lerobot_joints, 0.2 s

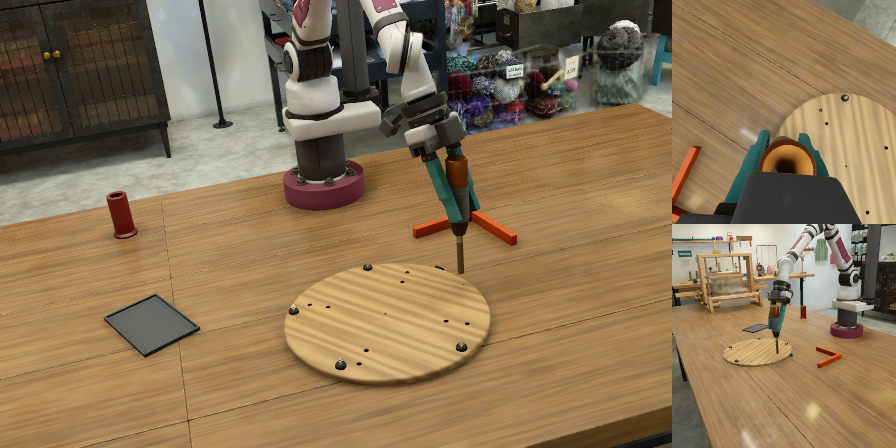R joints -9 29 103 10 31 -41, 479 108 149, 35 20 -92, 46 -89 -2, 33. Camera 1395 -280 634, -88 19 -45, 25 96 -10
{"j1.pos": -9.0, "j2.pos": 29.0, "j3.pos": 103.3, "j4.pos": 9.9, "j5.pos": 30.7, "j6.pos": -40.9, "grip.pos": 41}

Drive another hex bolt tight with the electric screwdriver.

{"j1.pos": -8.8, "j2.pos": 28.0, "j3.pos": 102.8, "j4.pos": 8.5, "j5.pos": 32.4, "j6.pos": -40.4, "grip.pos": 0}
